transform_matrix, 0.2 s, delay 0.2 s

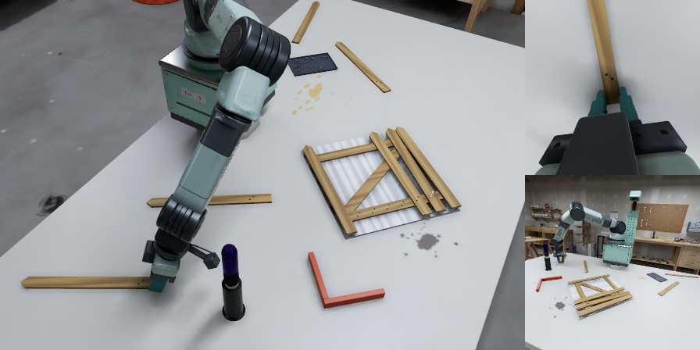R 181 -531 16, -29 -18 -94, -52 86 0, 26. Camera 681 -920 958, -36 59 -72, 85 52 0
matrix: -0.805 -0.518 -0.289 0.181 -0.486 0.855 -0.179 -0.531 0.340 -0.004 -0.940 0.016; gripper: 0.026

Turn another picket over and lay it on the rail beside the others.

matrix: -0.806 -0.518 -0.286 0.182 -0.484 0.855 -0.184 -0.531 0.340 -0.009 -0.940 0.027; gripper: 0.024
